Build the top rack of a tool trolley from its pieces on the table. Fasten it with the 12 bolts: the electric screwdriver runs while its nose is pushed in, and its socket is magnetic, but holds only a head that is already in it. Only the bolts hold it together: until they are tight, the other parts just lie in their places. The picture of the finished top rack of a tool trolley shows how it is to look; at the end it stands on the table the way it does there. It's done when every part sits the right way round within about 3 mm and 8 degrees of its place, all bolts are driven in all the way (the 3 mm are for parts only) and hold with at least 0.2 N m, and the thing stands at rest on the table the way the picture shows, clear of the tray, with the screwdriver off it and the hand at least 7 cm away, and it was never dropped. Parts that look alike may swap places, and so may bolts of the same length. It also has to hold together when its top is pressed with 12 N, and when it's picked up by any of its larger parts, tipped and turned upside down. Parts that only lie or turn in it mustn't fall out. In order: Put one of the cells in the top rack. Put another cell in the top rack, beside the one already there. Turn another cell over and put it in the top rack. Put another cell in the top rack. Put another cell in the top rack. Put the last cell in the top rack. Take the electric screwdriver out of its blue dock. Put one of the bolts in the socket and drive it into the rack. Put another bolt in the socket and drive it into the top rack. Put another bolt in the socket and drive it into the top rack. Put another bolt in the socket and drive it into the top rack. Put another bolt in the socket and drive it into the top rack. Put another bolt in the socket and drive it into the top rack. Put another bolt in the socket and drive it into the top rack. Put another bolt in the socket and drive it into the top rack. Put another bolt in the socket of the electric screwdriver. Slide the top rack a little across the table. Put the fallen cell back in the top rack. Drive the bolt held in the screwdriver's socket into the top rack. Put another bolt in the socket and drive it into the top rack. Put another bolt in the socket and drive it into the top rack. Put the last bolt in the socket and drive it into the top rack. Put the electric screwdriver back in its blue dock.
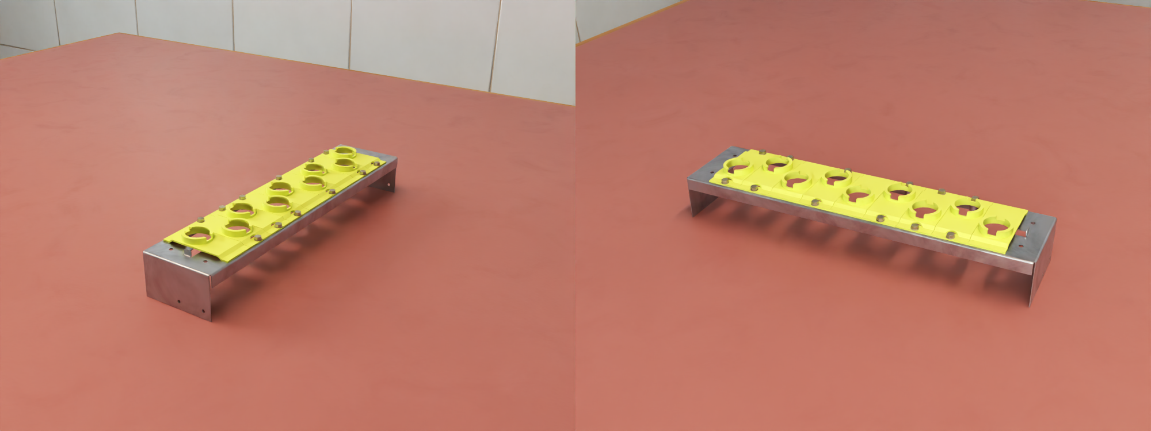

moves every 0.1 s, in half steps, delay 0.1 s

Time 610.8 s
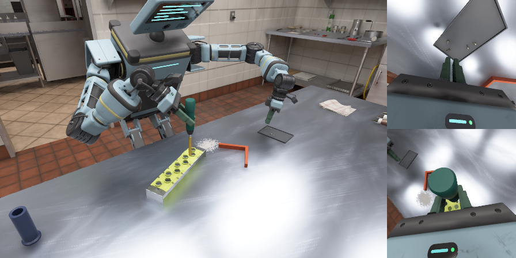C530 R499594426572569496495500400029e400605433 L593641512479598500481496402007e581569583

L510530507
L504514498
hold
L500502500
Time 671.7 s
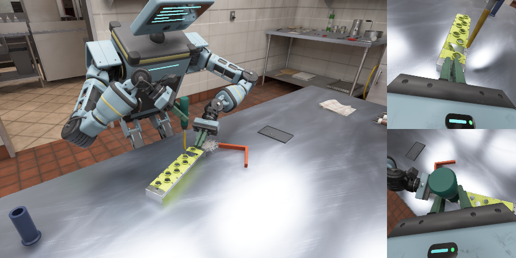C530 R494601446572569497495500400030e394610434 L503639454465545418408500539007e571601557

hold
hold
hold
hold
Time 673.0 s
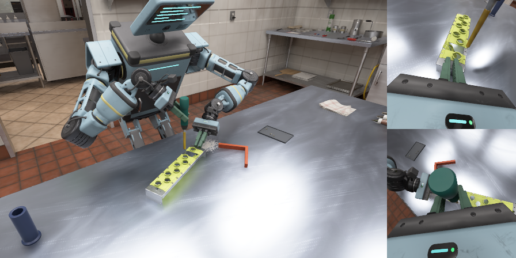C530 R494601446572569497495500400030e394610434 L503639454465545418408500539007e571601557

hold
hold
hold
hold
hold
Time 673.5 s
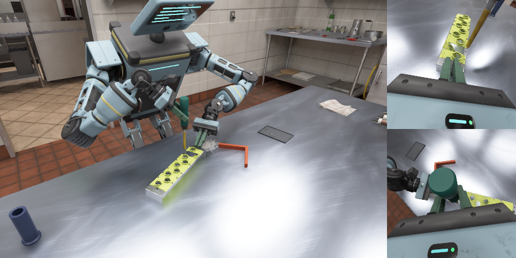C530 R494601446572569497495500400030e394610434 L503639454465545418408500539007e571601557

hold
hold
hold
hold
hold
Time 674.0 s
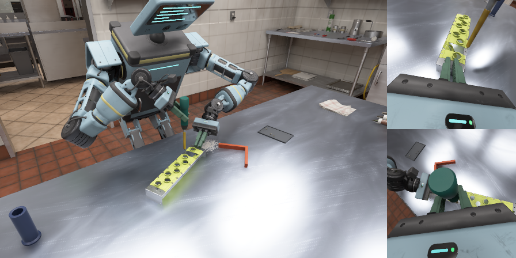C530 R494601446572569497495500400030e394610434 L503639454465545418408500539007e571601557

hold
hold
hold
hold
hold
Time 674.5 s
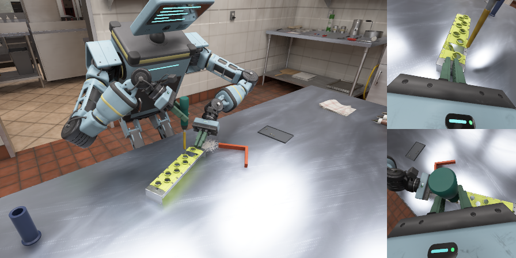C530 R494601446572569497495500400030e394610434 L503639454465545418408500539007e571601557

hold
hold
hold
hold
hold
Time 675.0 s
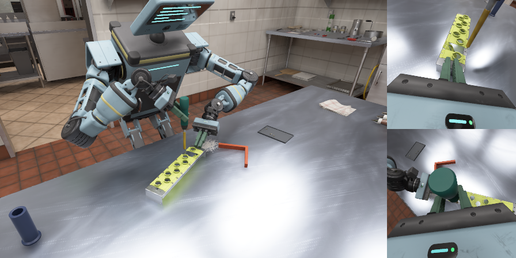C530 R494601446572569497495500400030e394610434 L503639454465545418408500539007e571601557

hold
hold
hold
hold
hold
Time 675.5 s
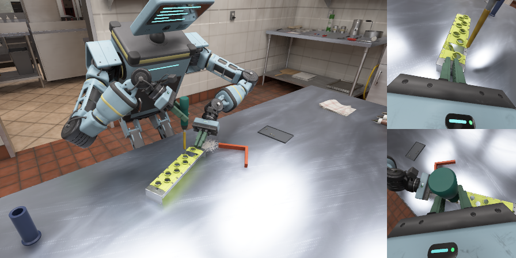C530 R494601446572569497495500400030e394610434 L503639454465545418408500539007e571601557

hold
hold
hold
hold
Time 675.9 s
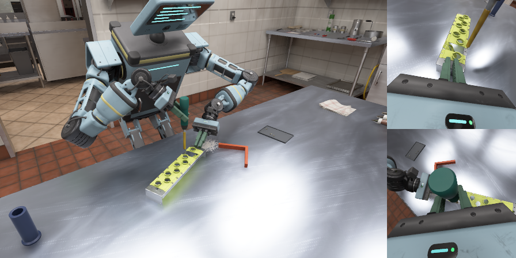C530 R494601446572569497495500400030e394610434 L503639454465545418408500539007e571601557

hold
hold
hold
hold
hold
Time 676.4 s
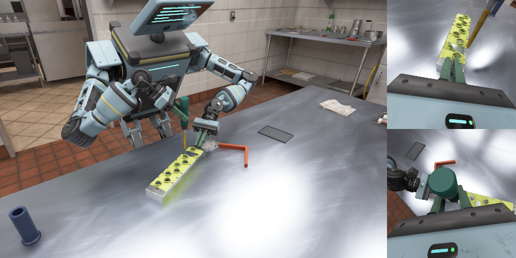C530 R494601446572569497495500400030e394610434 L503639454465545418408500539007e571601557

hold
hold
hold
hold
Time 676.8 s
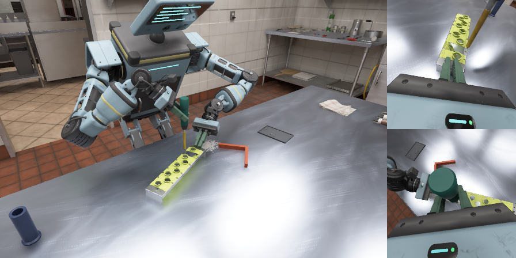C530 R494601446572569497495500400030e394610434 L503639454465545418408500539007e571601557

hold
hold
hold
hold
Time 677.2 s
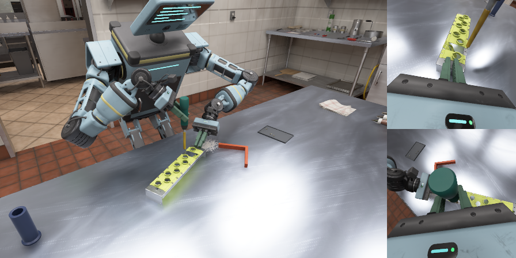C530 R494601446572569497495500400030e394610434 L503639454465545418408500539007e571601557

hold
hold
hold
hold
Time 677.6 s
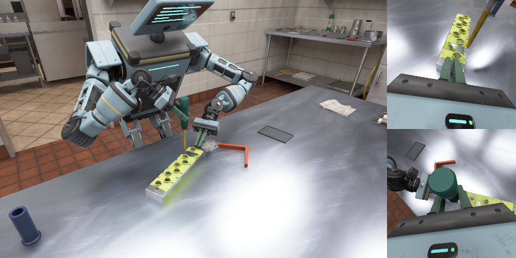C530 R494601446572569497495500400030e394610434 L503639454465545418408500539007e571601557

hold
hold
hold
hold
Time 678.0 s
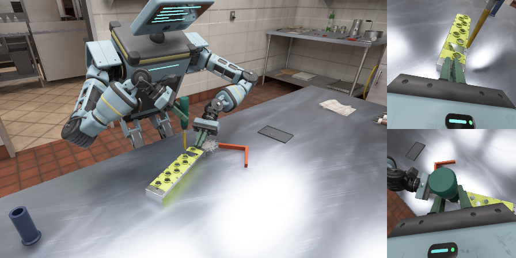C530 R494601446572569497495500400030e394610434 L503639454465545418408500539007e571601557

hold
hold
hold
hold
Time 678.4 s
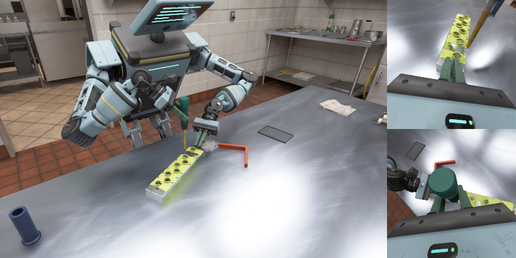C530 R494601446572569497495500400030e394610434 L503639454465545418408500539007e571601557

hold
hold
hold
hold
hold
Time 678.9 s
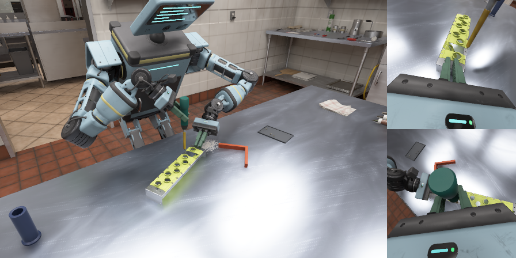C530 R494601446572569497495500400030e394610434 L503639454465545418408500539007e571601557

hold
hold
hold
hold
